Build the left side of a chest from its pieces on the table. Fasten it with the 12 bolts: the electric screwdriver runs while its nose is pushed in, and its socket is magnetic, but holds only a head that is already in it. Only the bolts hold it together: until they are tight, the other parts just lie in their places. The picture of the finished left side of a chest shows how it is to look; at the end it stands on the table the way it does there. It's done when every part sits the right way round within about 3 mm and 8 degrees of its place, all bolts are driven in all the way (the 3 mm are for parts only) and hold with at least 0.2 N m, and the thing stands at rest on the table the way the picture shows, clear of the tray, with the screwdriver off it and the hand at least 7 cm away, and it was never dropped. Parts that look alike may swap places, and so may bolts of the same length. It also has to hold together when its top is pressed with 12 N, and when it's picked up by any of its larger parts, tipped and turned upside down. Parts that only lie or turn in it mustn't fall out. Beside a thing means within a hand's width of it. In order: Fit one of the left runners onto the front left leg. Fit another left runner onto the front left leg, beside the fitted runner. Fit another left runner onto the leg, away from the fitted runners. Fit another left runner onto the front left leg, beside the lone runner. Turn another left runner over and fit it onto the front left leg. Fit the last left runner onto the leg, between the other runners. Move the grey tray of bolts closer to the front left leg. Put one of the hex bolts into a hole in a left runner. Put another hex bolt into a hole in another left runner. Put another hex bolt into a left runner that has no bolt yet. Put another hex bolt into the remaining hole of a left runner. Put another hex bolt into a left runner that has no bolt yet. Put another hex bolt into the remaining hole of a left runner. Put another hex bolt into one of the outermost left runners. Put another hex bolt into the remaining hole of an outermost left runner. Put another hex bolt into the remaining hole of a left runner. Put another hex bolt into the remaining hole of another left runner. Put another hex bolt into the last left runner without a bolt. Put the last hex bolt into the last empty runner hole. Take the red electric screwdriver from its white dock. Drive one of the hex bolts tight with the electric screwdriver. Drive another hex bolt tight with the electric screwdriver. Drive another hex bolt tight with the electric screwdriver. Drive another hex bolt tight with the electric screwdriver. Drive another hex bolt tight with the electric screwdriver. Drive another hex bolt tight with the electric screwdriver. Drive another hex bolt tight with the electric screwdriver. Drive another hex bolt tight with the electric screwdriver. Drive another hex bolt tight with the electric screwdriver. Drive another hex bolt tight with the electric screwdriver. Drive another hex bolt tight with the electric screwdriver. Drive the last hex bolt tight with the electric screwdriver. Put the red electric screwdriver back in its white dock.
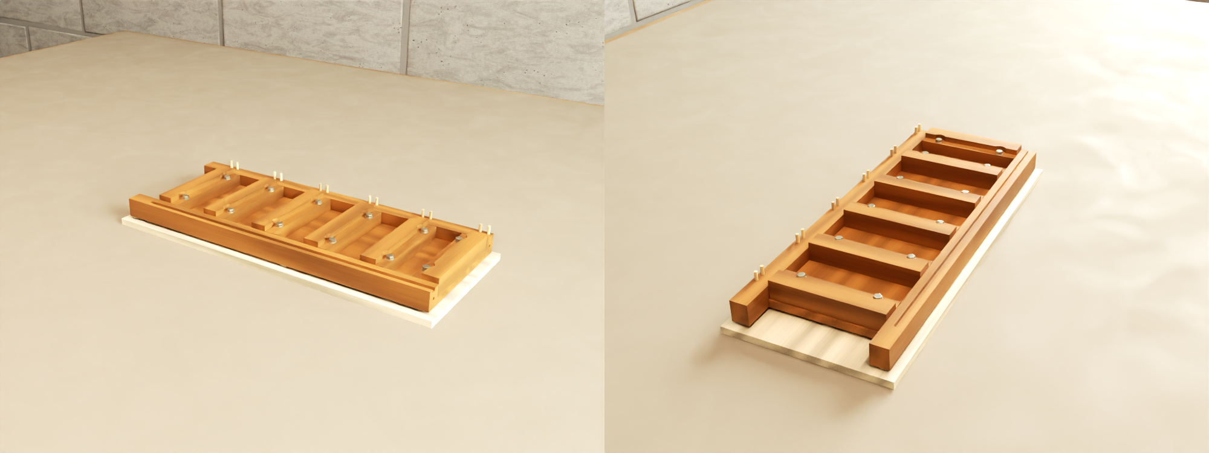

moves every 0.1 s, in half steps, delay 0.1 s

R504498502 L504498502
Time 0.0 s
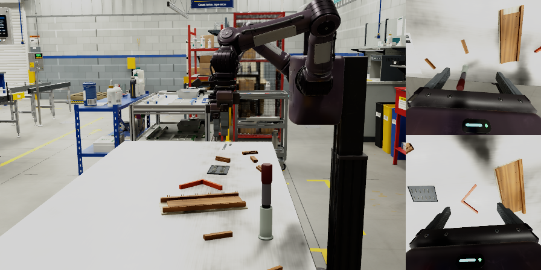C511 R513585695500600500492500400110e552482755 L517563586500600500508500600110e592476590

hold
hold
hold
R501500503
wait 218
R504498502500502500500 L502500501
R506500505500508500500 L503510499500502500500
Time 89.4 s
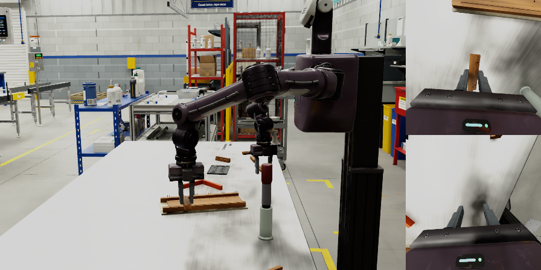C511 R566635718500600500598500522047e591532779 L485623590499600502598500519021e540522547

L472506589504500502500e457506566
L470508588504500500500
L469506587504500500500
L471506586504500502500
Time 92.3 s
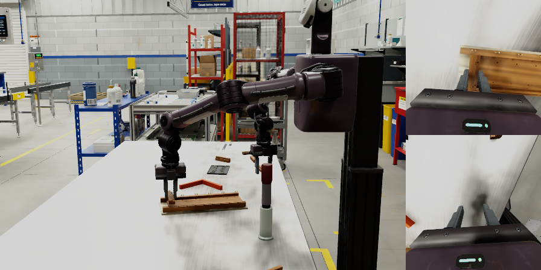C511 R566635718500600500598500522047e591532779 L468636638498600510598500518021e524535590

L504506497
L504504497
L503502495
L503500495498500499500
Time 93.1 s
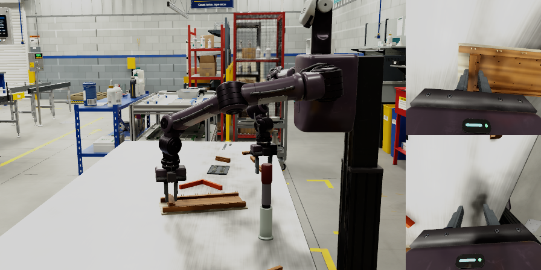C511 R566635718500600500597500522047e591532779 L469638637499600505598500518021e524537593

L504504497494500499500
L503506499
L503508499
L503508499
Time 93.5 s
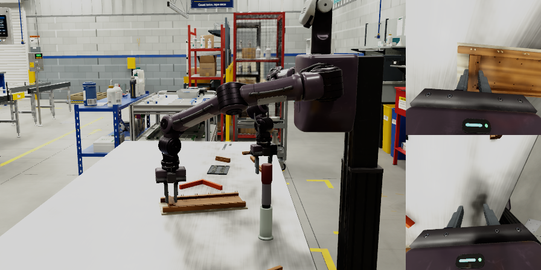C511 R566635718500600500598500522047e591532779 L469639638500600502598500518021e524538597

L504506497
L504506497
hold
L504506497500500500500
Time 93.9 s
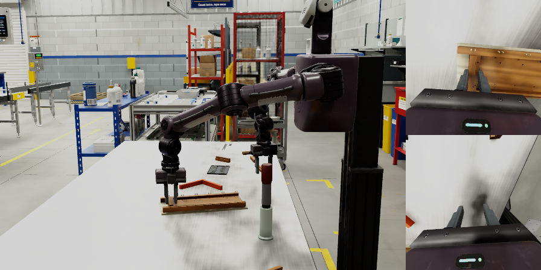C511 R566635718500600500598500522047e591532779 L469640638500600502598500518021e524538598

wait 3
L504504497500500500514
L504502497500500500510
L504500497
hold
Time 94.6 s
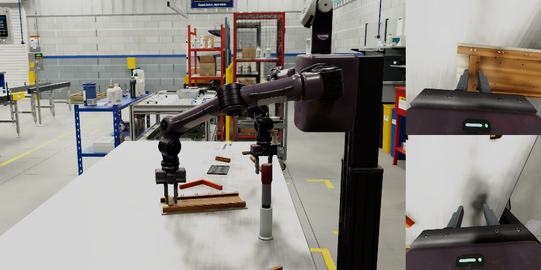C511 R566635718500600500597500522047e591532779 L469640638500600501598500518021e524539598

hold
hold
hold
hold
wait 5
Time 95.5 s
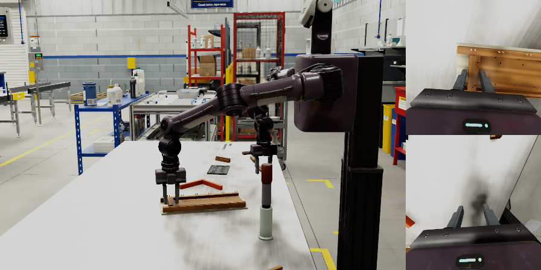C511 R566635718500600500598500522047e591532779 L469641638500600501598500518031e524539598

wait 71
R501496498 L503494499e500494509
R501492498 L501490498
R503484499 L504482497
R502478501 L504478495
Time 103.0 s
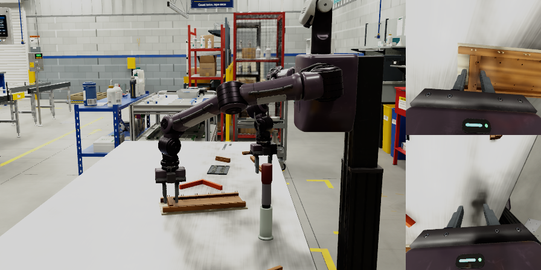C511 R566634718500600500598500522047e592532779 L469639638500600501598500518031e524537598

R502476510 L509472486
R504474520 L515470478
R505476536 L522472460500504500500
R507484554 L531476446
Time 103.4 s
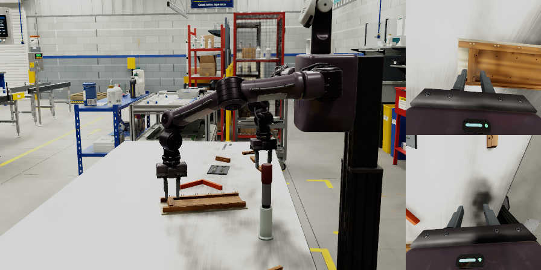C511 R566628721500600500597500522047e597530781 L470633634500600501599500517031e524533592

R508494571 L538480432500506500500
R508502584 L543484421500506500540
R506508592 L547486414500506500540e524478414
R504512591e566496488 L547488412500508500540
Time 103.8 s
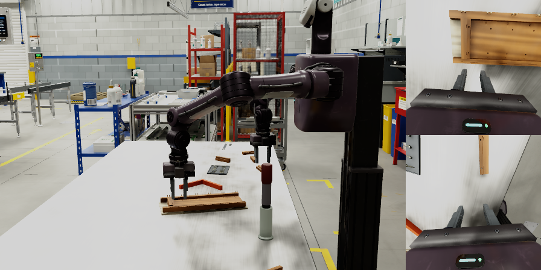C511 R567628736500600500597500522047e618528781 L477630621499600501599501514031e526528574

R506518588 L548492410501508498540
R506520583 L551494409501508498540
R507518572 L548490410500508500540
R505516558 L550494411500506500539e553486432
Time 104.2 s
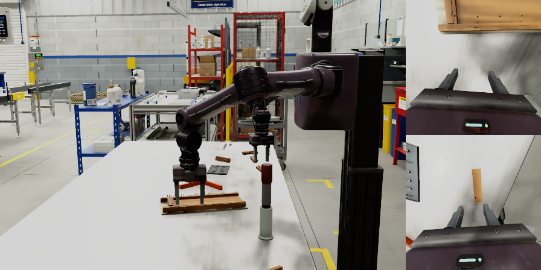C511 R569632758500600500598500522047e630527778 L489627599499600501600500507072e535524554

R507512541e505500498 L550494411500506500500
R505508527 L553496410498508499500e561494439
R502504514e494492504 L550496411500508500500
L550498411501506498500e571512446
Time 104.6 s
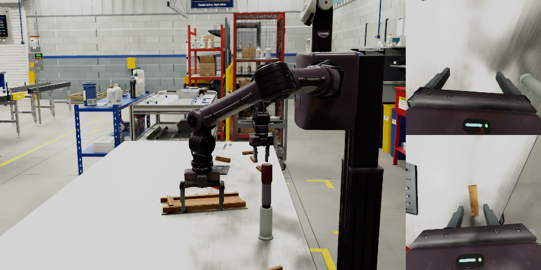C511 R570635766500600500598500522047e632528777 L500627579499600501600501501110e548521538

L546494411500506500500e576516450
L550500406498508499500
R503498499 L552496407498508499500
L550494411500506500500
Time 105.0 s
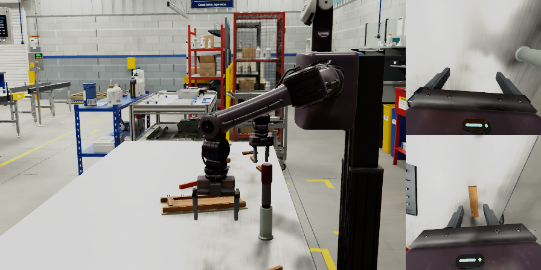C511 R569635767500600500597500522047e632527777 L510626558500600501600500495110e566524526

L551494414500506500500e581518475
Re497500501 L551494414500508500500
L549496413498508499500e573518487
Re495494502 L546500411498506499500
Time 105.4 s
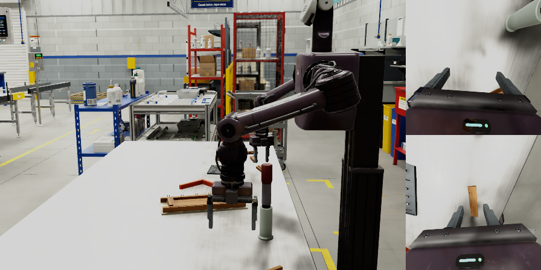C511 R570634767500600500598500522047e633528777 L521624539500600501599501490110e585526520

L547500412500506500500e562522497
Re492490503 L547496412499508502500
L551500414498508499500e551514500
Re495490502 L545498417500506500500
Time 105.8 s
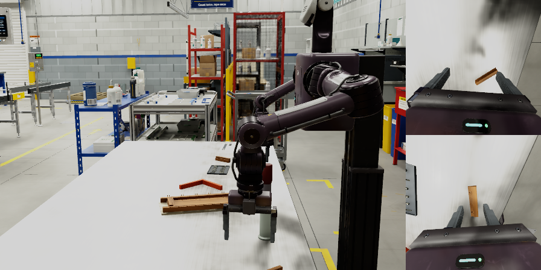C511 R569634766500600500597500522047e633528777 L531624519499600501599501484110e599529519

L541502429500504500500e528508502
Re495492502 L531500442497504501500
L523502458498504499500e513510502
Re496494503 L515498474
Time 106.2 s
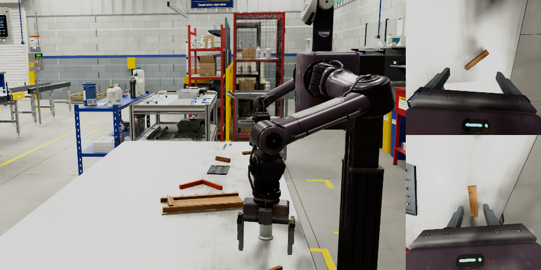C511 R569634766500600500597500522047e632528777 L539625504500600500598500480110e606529519

L510498489
hold
L502500501
hold
hold
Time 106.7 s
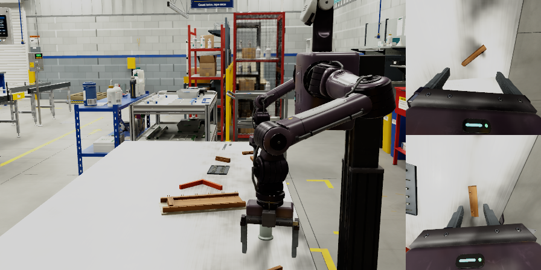C511 R570635766500600500597500522047e632527777 L540625501500600500598500480110e606530520

hold
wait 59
Le496490498
Le494480499
Re500498500 Le492480498
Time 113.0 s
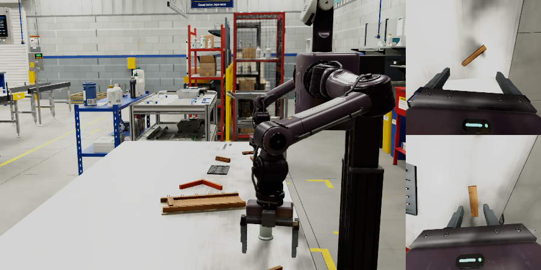C511 R570635766500600500597500522047e632527777 L540625501500600500598500480110e606529519

Le492480498
Le494480499
Re502502501 Le494480499
hold
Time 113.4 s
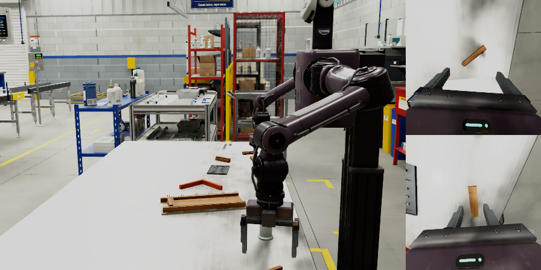C511 R570635766500600500597500522047e631526777 L540625501500600500598500480110e605524519

Le493484501
Re500500500
L503500499e490480502
Re503506499 Le488476501
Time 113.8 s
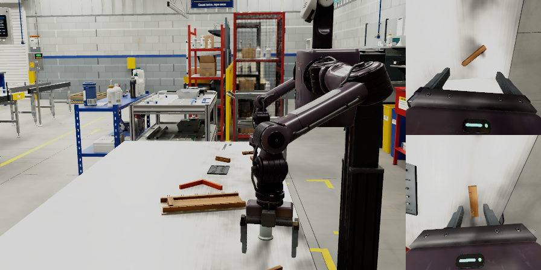C511 R570635766500600500598500522047e632526777 L540625501500600500598500480110e603521519

hold
Le492486503
Re499498502 Le489478504
Le489482504
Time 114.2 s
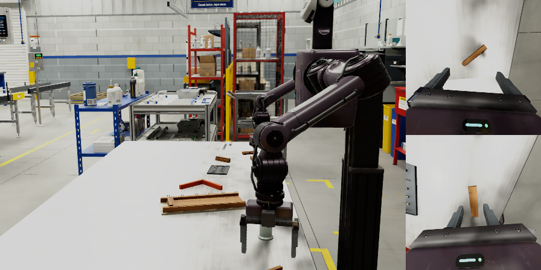C511 R570635766500600500598500522047e632528777 L540625501500600500598500480110e601517519

Re497498501 Le489484504
Le488482501
Re497496501 Le488480503
Le487482505
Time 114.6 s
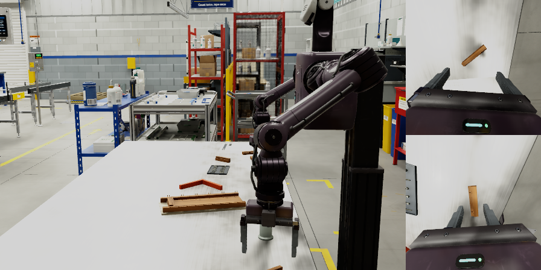C511 R569634766500600500597500522047e631526777 L540625501500600500598500480110e599513520

Le487482505
Le485480504
Le482478505
Le481478506
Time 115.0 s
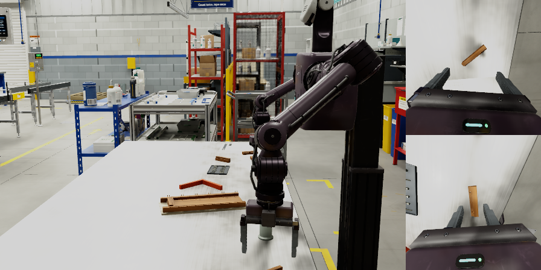C511 R570635767500600500598500522047e632527777 L540625501500600500598500480110e596508521

Le481478506
Le479478507
Le476476508
Le472476511
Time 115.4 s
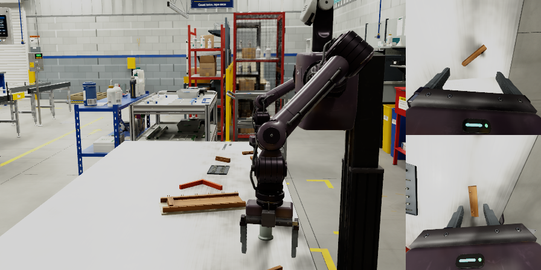C511 R570635766500600500598500522047e632527777 L540625501500600500598500480110e591503522

Le472476513
Le471476515
Le468476516
Le465478516
